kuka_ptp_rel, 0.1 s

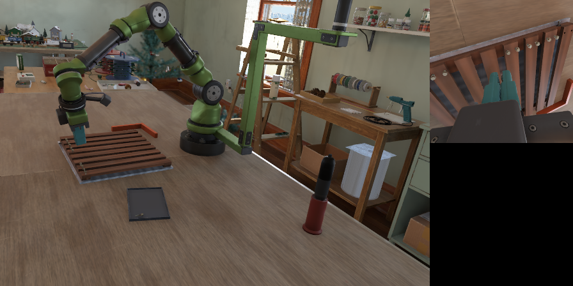R joints 1 38 16 90 -52 83 0, 431 19 78, -16 -32 -93, 9 -95 31, 6. Camera 584 1042 476, -49 -80 -36, -87 48 11

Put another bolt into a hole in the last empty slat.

PTP_REL {A1 1.84, A2 2.59, A3 -1.19, A4 -4.83, A5 -0.33, A6 4.73, A7 -6.53}
GRIP(0.1)
